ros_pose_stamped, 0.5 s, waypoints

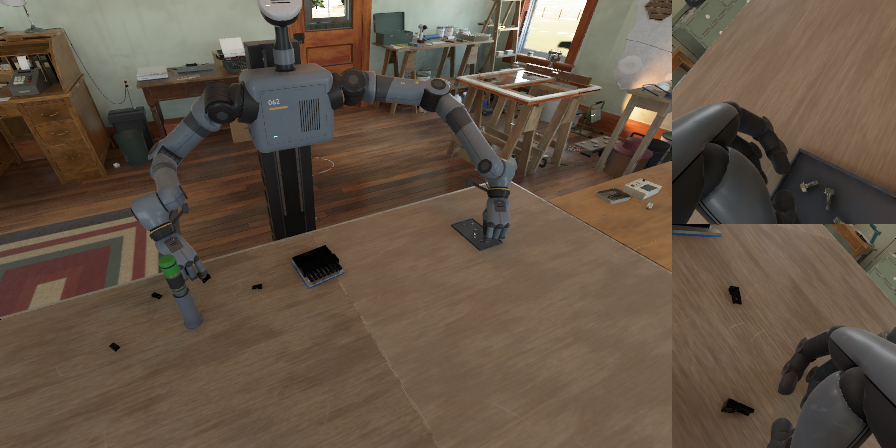R 410 -419 44, 0 0 -100, 91 42 0, 10, tips 17 27 108, 26 65 109, 6 44 75, -13 40 67. L 595 481 24, 0 -1 -100, -87 49 0, 5, tips 17 -31 108, 25 -61 109, 6 -44 75, -13 -40 67. Base. Camera 1181 -288 722, -74 30 -60, 38 92 -2
right_pose: {position: {x: 0.4102, y: -0.4187, z: 0.0437}, orientation: {x: -0.541, y: -0.841, z: 0.001, w: 0.001}}
right_gripper: {position: 0.0104}
right_thumb: {thumb_x: 0.0173, thumb_y: 0.0275, thumb_z: 0.1076}
right_index: {index_x: 0.0256, index_y: 0.0649, index_z: 0.1088}
right_middle: {middle_x: 0.0056, middle_y: 0.0437, middle_z: 0.0749}
right_ring: {ring_x: -0.0131, ring_y: 0.0405, ring_z: 0.0668}
left_pose: {position: {x: 0.5947, y: 0.4811, z: 0.0239}, orientation: {x: 0.504, y: -0.863, z: 0.003, w: 0.002}}
left_gripper: {position: 0.0047}
left_thumb: {thumb_x: 0.0171, thumb_y: -0.0314, thumb_z: 0.1076}
left_index: {index_x: 0.0253, index_y: -0.0613, index_z: 0.1090}
left_middle: {middle_x: 0.0056, middle_y: -0.0440, middle_z: 0.0749}
left_ring: {ring_x: -0.0131, ring_y: -0.0405, ring_z: 0.0668}
base: {forward: 0.0000, left: 0.0000, turn_left: 0.000}

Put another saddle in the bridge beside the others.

right_pose: {position: {x: 0.3954, y: -0.3930, z: 0.0039}, orientation: {x: -0.541, y: -0.841, z: 0.001, w: 0.001}}
right_gripper: {position: 0.0109}
right_thumb: {thumb_x: 0.0173, thumb_y: 0.0271, thumb_z: 0.1079}
right_index: {index_x: 0.0257, index_y: 0.0656, index_z: 0.1089}
right_middle: {middle_x: 0.0056, middle_y: 0.0437, middle_z: 0.0750}
right_ring: {ring_x: -0.0132, ring_y: 0.0405, ring_z: 0.0669}
left_pose: {position: {x: 0.5946, y: 0.4804, z: 0.0239}, orientation: {x: 0.504, y: -0.864, z: 0.002, w: 0.002}}
left_gripper: {position: 0.0044}
left_thumb: {thumb_x: 0.0172, thumb_y: -0.0315, thumb_z: 0.1076}
left_index: {index_x: 0.0250, index_y: -0.0608, index_z: 0.1092}
left_middle: {middle_x: 0.0056, middle_y: -0.0441, middle_z: 0.0750}
left_ring: {ring_x: -0.0132, ring_y: -0.0404, ring_z: 0.0669}
base: {forward: 0.0001, left: 0.0000, turn_left: 0.000}
